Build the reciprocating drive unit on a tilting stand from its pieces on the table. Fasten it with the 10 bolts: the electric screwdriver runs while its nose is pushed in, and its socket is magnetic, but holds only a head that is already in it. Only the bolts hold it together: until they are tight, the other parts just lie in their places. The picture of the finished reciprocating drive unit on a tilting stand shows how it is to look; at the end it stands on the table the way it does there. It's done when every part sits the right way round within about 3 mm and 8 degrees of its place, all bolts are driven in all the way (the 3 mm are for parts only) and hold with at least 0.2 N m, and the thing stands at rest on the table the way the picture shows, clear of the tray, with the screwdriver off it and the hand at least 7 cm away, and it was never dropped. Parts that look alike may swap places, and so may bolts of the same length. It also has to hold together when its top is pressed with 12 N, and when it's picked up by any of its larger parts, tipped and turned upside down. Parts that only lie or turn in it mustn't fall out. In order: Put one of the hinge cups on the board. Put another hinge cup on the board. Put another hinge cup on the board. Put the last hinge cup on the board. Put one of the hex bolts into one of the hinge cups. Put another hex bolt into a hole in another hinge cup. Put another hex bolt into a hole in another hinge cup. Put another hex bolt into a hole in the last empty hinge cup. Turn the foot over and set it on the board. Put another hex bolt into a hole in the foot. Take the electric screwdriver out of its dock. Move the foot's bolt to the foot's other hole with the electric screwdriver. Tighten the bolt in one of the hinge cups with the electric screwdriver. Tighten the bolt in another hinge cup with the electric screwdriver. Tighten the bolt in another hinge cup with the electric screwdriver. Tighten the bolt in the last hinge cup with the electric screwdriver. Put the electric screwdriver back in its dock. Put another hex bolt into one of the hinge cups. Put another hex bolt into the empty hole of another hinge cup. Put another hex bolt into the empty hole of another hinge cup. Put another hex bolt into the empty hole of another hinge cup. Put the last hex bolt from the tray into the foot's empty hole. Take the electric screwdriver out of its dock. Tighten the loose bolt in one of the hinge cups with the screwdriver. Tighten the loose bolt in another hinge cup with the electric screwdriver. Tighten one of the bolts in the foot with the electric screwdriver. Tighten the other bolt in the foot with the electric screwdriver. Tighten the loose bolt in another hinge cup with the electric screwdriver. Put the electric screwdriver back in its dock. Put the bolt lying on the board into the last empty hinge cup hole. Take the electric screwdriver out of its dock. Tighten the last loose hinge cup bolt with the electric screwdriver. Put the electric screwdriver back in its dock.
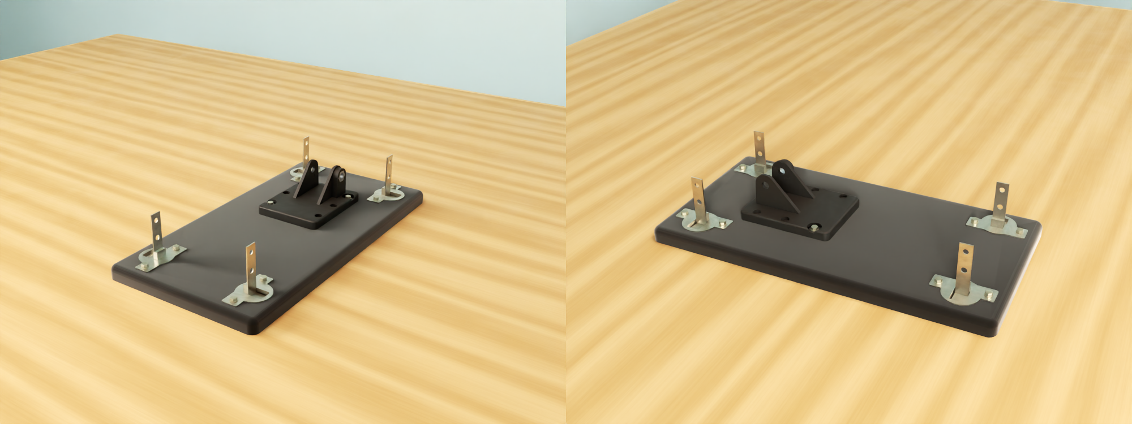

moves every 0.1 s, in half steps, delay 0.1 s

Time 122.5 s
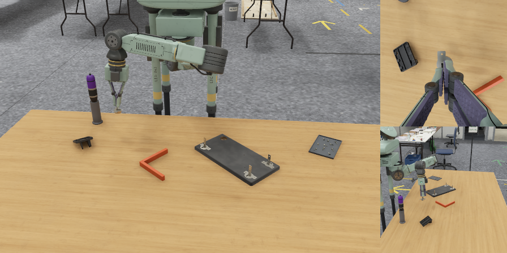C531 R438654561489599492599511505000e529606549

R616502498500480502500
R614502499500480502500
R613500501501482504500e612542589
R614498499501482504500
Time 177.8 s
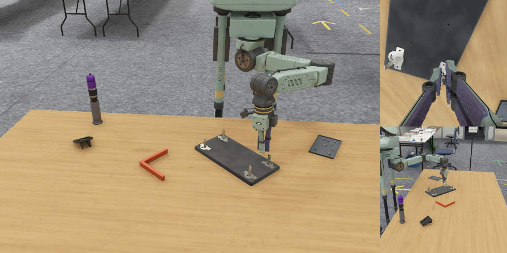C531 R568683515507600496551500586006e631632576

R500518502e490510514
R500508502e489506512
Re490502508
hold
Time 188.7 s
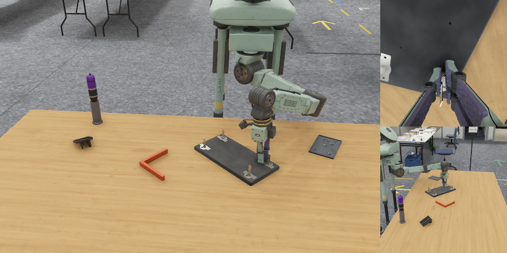C531 R568691515508600498551497586006e626663571

R502504499500500500504
hold
R502500500500500498496e504488501
R502494500e506474501
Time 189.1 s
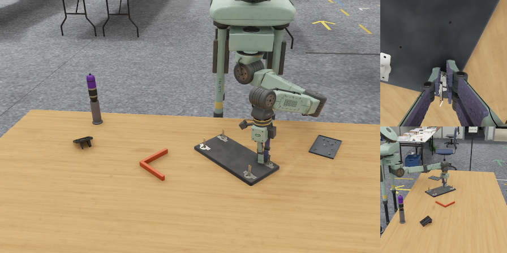C531 R568691515508600499551497586008e626662572

R500480500e507458504
R500460500e507438504
R498440500e507418506
R503434503500500502504e507410512
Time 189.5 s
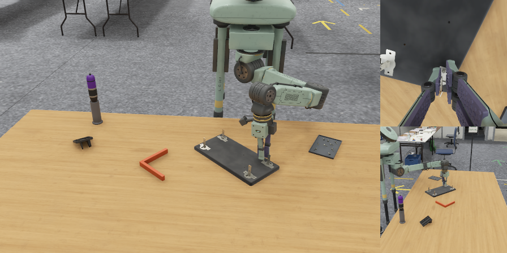C531 R568682515509600498551497586008e628650572

R519440507500504502500e518408529
R543460517501508502500e532422547
R569482527501512502500e551430570
R589502538501514502500e564458582
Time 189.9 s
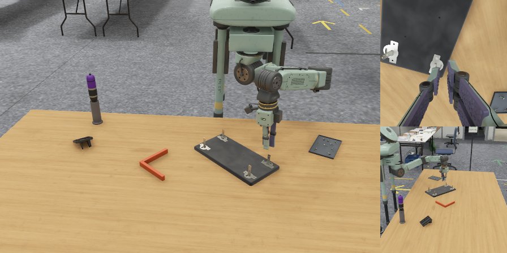C531 R578675519508600498556497583012e634633581

R601516541503516505500
R601512541503518505500e561494585
R604512544503518503500e556486592
R603510548501516502500
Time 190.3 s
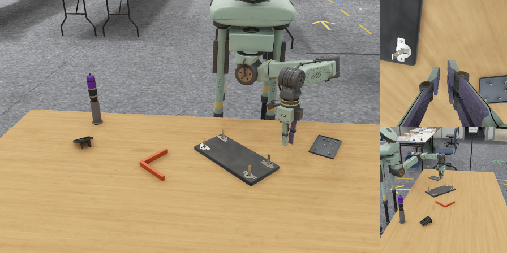C531 R597677527505600499565498576012e647631599

R602514546503516503500e545520583
R606514545503518503500
R599510543501518502500
R597512542501516502500e529520575
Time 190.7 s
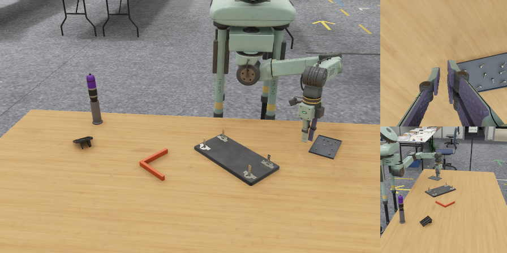C531 R618680536502600499574499567012e656636616

R599514543501516502500e520496577
R595518540501516502500e513488573
R573526530501512502500
R547532520502508500500
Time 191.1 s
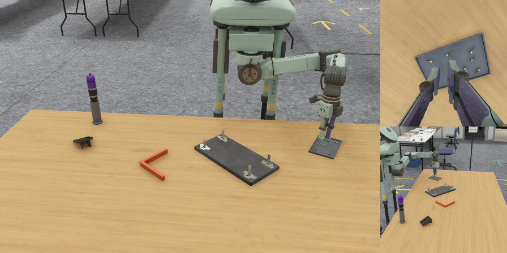C531 R637685544500600500581500559012e660636630

R521530507
R506522501
R498514500500500500500
R498506500
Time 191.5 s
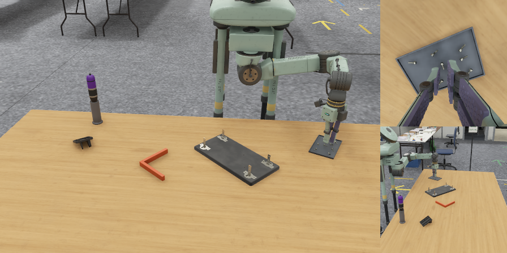C531 R639689544500600500582500558012e660640631

hold
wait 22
R498504500
R498510500
R498516500e500502500
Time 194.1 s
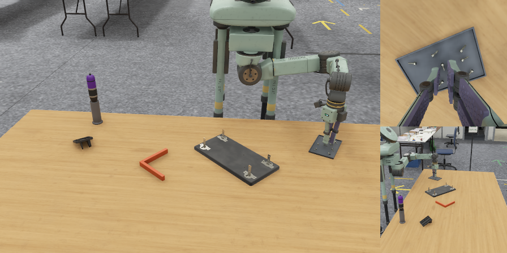C531 R638689544500600500582500558012e660640631

R498520500
R498518500
R498516500
R498508500
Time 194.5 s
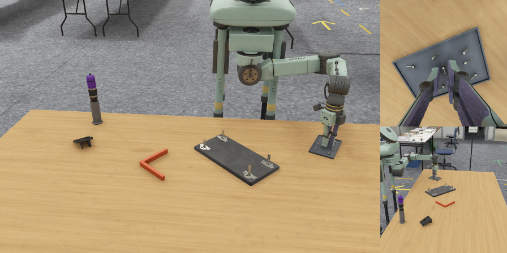C531 R638693544500600500582500558012e661641631

hold
hold
R500502500500500500488
R500496500
